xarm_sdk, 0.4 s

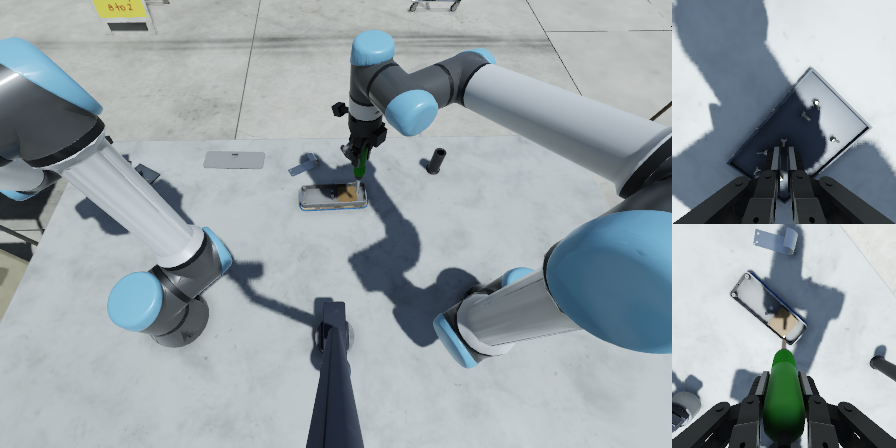R 416 -76 242, 0 0 -100, 69 -73 0, 31. L 500 690 38, 0 0 -100, 20 -98 0, 7. Camera -96 -1 845, 46 -1 -89, -2 -100 0
right.set_servo_cartesian([415.8, -76.0, 241.8, -180.0, 0.4, 43.5])
right.set_gripper_position(312)
left.set_servo_cartesian([499.7, 689.8, 38.3, 180.0, 0.1, 11.7])
left.set_gripper_position(70)

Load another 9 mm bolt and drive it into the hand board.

right.set_servo_cartesian([415.9, -75.8, 242.7, -180.0, 0.4, 43.5])
right.set_gripper_position(213)
left.set_servo_cartesian([499.8, 689.8, 35.4, 180.0, 0.0, 11.7])
left.set_gripper_position(85)
